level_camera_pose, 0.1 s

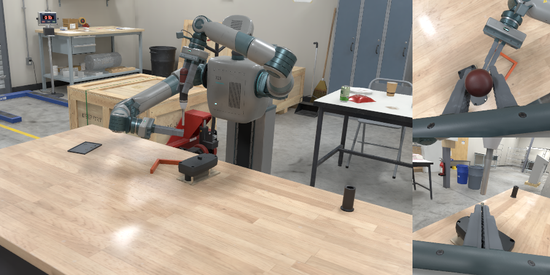R -86 547 1721, 99 13 -1, -1 0 -100, 2. L -81 365 1720, -29 94 -19, -56 0 83, 33. Camera 730, 1 31 95, 100 -3 0
R478637680599513499499500400002 L480591680471594481444500583033

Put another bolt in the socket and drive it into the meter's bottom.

R478637680599513499499500400000 L480592679471594481444500583015
